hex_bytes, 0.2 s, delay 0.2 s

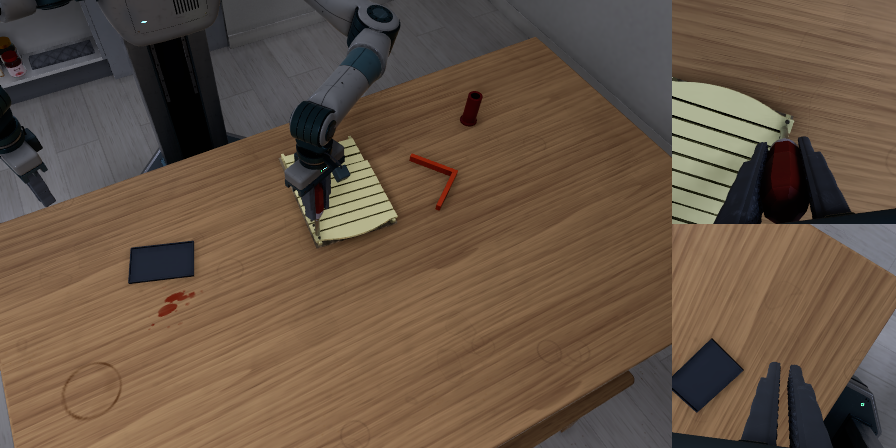R -580 915 691, 0 100 0, -74 0 68, 10. L -23 994 728, 2 100 -1, -68 1 -74, 32. Base. Camera 1133, 2 82 57, 100 -2 0

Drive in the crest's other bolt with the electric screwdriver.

800800800800800800EC780877B8016E57F67F8FFF800800800
